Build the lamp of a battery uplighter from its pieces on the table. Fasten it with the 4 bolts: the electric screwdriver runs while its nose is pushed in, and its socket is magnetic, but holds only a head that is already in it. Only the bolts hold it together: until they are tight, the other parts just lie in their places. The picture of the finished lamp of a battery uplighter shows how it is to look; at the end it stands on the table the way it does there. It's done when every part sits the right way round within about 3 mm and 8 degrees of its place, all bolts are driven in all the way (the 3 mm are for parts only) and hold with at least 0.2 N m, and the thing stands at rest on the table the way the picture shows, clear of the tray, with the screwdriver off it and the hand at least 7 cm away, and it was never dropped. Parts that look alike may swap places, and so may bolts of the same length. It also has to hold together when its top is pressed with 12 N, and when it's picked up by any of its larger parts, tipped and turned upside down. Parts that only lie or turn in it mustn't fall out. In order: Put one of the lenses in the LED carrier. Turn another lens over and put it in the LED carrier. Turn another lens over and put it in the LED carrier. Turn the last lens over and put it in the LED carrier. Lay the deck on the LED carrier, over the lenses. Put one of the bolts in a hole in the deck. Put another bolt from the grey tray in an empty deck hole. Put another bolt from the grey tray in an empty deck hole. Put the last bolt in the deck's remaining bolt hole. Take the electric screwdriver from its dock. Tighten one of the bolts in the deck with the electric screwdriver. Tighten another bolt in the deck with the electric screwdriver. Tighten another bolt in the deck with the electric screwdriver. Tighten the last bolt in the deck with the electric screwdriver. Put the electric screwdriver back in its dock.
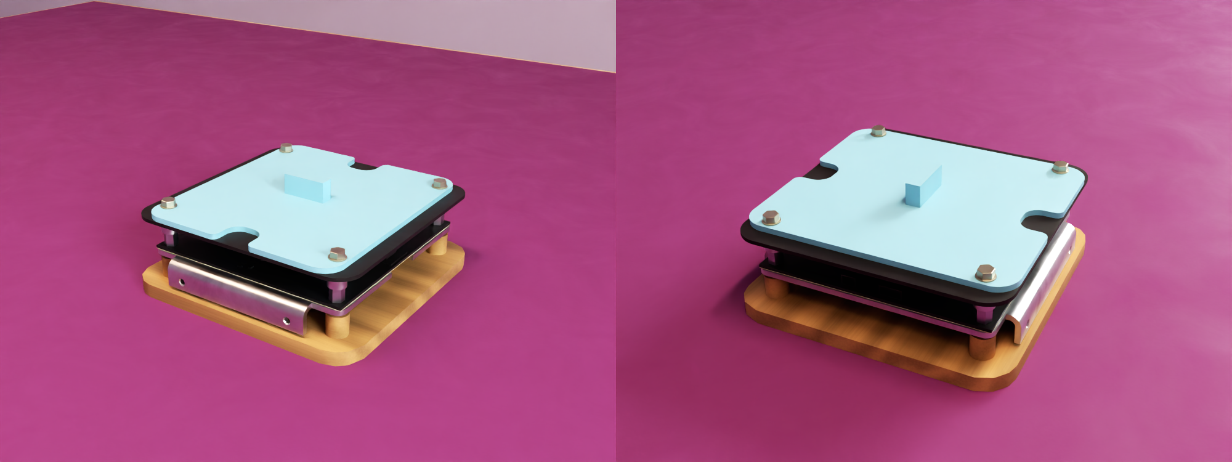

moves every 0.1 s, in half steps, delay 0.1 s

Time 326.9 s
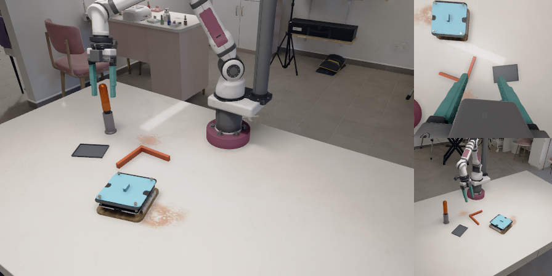C532 R415614492496596472404504527056

R465504600514502499500
R465506600512502500500
R466508602512502500500
R467512597513502502500
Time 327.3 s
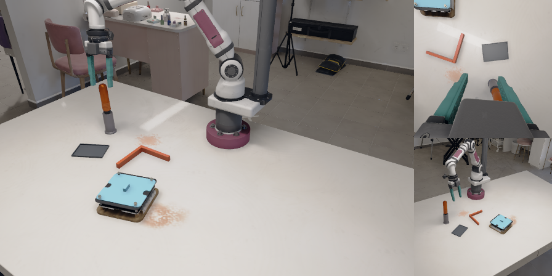C532 R407614514497598480404503529056

R469518589511502502500
R476524569
R482532546504500499500
R488550524
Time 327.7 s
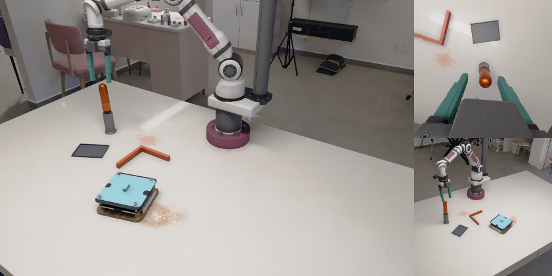C532 R401618531496599485405501530056

R494568509
R498574502
R500572502
R500556502
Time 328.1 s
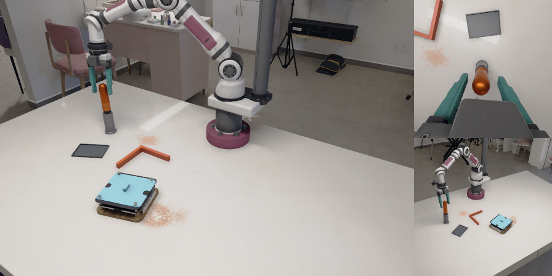C532 R400633533497599486405501530056

R502540500
R502520500
R500506500
hold
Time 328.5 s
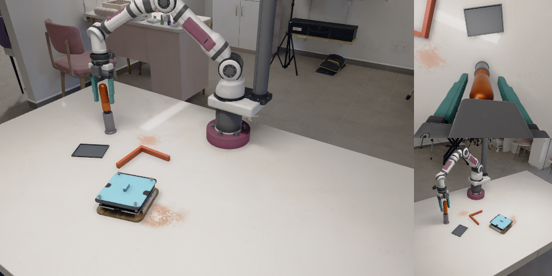C532 R400640533497599486405501530056

hold
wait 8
R502504500
R504516499
R502522500
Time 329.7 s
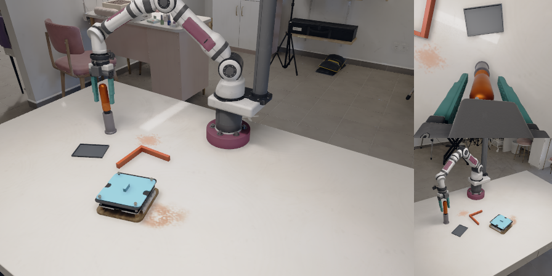C532 R401641533496599486405501530056

R502524498
R500518500
R500508500
hold
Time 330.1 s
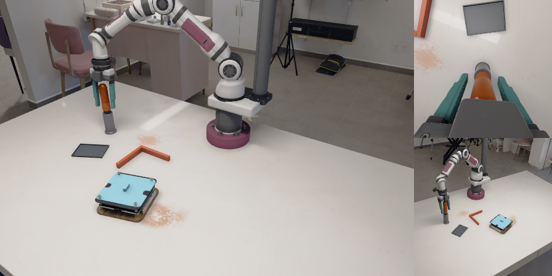C532 R401645533497599486405501530056

R500500500
R500500500500500500460
R500500500500500500460
R500500500500500500460
R500500500500500500462
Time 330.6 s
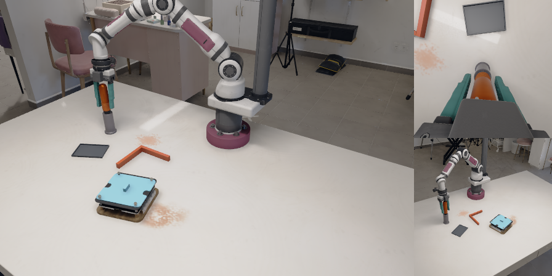C532 R401645532496599486405501530038

hold
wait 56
R500486500
R500466500
R502438502
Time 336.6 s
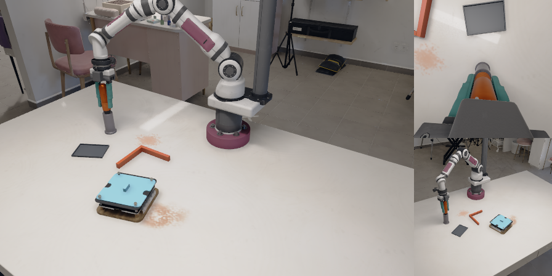C532 R401643533496599486405501530031

R502416502
R502412500
R501420496
R505436481
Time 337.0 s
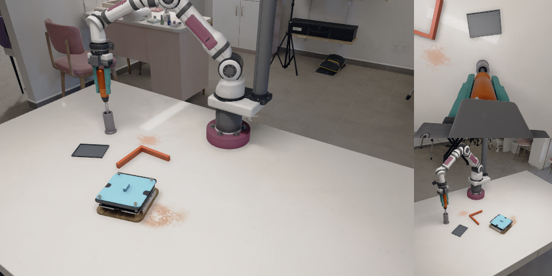C532 R401629533496599486405500530031

R511452461
R520464440
R528472418
R533482403
